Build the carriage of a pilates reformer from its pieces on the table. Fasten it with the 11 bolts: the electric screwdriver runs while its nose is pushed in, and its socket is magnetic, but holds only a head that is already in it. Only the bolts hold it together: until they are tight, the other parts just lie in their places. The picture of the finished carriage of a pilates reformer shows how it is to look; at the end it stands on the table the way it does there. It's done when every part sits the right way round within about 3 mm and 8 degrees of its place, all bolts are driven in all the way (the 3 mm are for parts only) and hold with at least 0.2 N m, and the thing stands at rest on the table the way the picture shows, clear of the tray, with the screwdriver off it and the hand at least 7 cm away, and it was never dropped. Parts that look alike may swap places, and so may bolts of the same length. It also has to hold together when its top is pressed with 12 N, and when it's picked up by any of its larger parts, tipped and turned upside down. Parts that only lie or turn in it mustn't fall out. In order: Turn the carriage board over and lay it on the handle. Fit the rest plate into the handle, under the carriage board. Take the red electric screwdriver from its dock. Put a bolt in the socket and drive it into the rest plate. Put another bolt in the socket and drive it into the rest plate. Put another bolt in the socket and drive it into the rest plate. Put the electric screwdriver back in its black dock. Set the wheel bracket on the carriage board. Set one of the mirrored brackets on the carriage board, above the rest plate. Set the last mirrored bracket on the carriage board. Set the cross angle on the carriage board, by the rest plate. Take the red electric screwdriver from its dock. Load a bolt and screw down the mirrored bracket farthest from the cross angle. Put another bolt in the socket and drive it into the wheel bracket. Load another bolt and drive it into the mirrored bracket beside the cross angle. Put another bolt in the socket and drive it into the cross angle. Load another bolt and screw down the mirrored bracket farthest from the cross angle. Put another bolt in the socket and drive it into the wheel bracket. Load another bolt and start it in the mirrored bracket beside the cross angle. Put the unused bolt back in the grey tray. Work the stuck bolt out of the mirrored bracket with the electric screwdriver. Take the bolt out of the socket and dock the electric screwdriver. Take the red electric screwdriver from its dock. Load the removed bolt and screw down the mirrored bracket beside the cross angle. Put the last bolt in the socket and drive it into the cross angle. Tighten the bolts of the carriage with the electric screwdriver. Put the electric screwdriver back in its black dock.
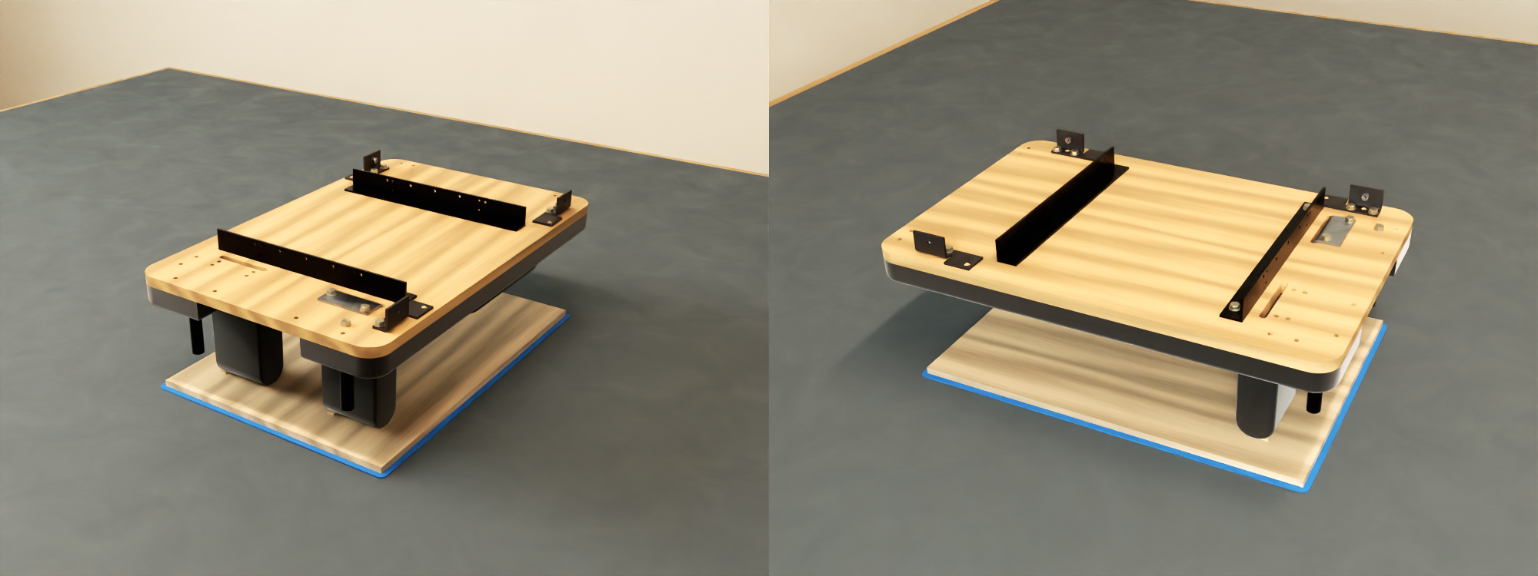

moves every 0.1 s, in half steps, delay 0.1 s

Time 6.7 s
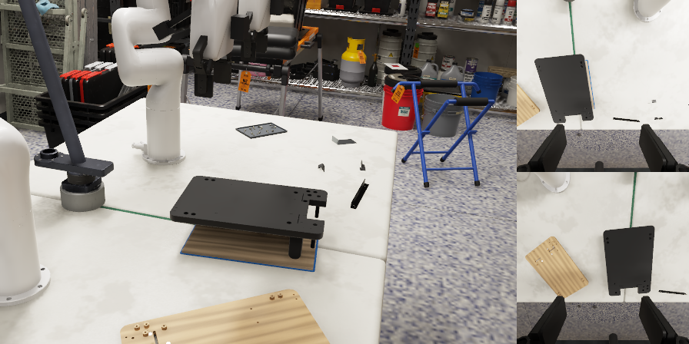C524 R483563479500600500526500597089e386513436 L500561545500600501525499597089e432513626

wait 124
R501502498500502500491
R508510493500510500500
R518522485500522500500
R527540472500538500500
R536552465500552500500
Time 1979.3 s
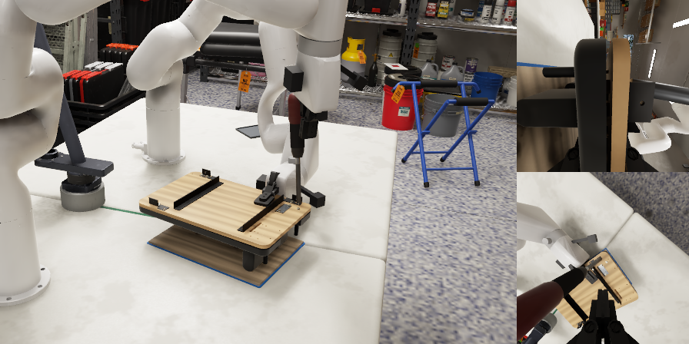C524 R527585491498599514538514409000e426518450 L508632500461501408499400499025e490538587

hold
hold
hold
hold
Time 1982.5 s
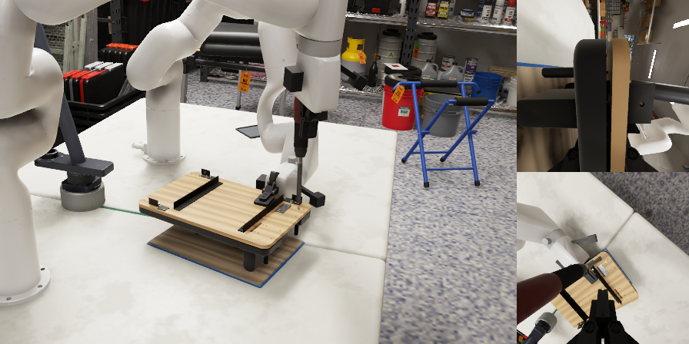C524 R527585491498599514538514409000e426518450 L508632500462501408500400499025e490538587

hold
hold
hold
hold
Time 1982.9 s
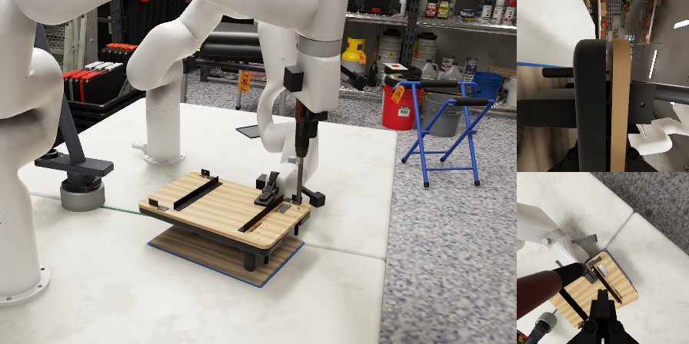C524 R527585491498599514538514409000e426518450 L508632500461502408499400498024e490538587

hold
hold
hold
hold
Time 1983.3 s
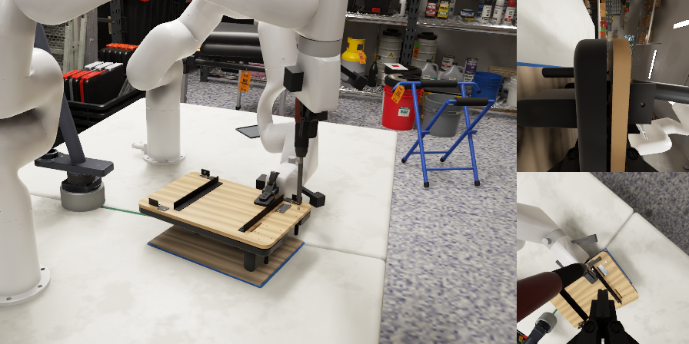C524 R527585491498599514538514409000e426518450 L508632500462502408499400498025e490538587

hold
hold
hold
hold
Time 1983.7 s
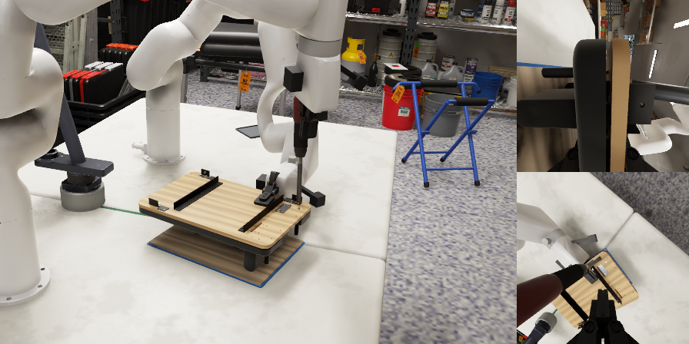C524 R527585491498599514538514409000e426518450 L508632500461502408499400499024e490538587

hold
hold
hold
hold
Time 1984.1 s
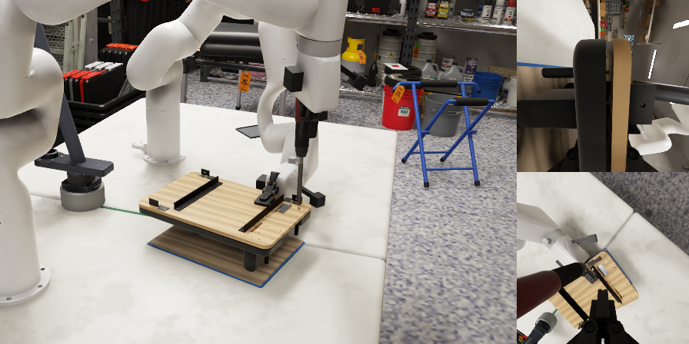C524 R527585491498599514538514409000e426518450 L508632500461501408499400499024e490538587

hold
hold
hold
hold
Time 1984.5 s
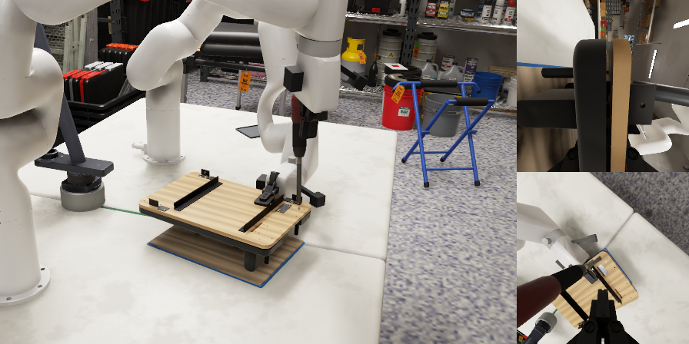C524 R527585491498599514538514409000e426518450 L508632500461501408499400499024e490538587

hold
hold
hold
hold
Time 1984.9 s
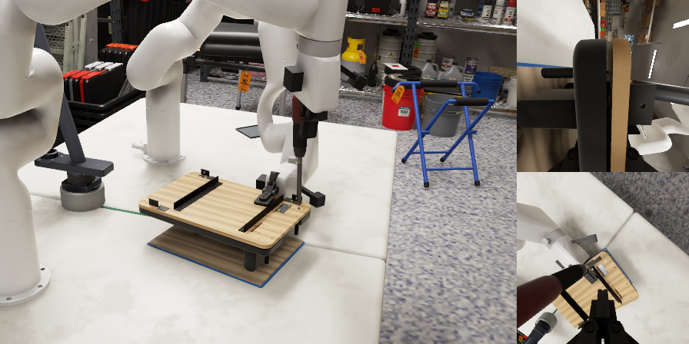C524 R527585491498599514538514409000e426518450 L508632500461501408499400499025e490538587

hold
hold
hold
hold
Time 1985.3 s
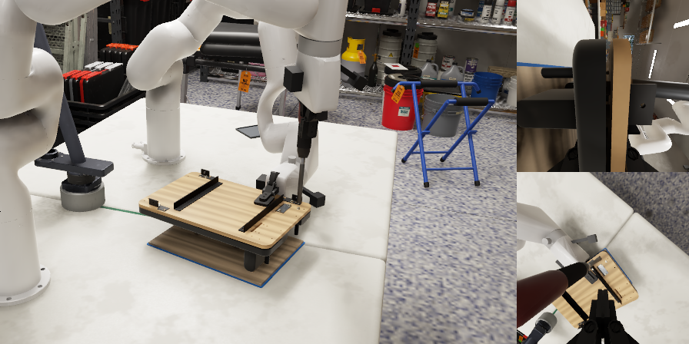C524 R527585491498599514538514409000e426518450 L508632500461501408499400499025e490538587

hold
hold
hold
hold
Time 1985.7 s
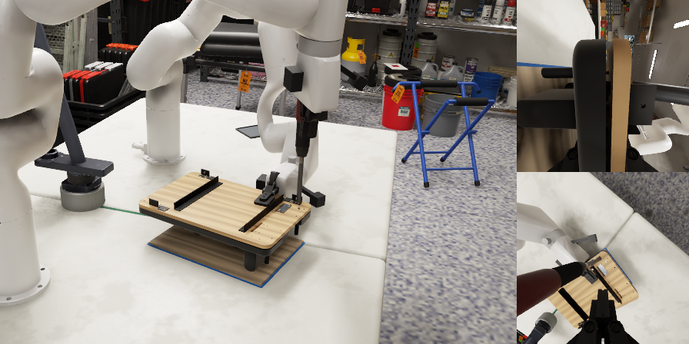C524 R527585491498599514538514409000e426518450 L508632500461501408500400499024e490538587

hold
hold
hold
hold
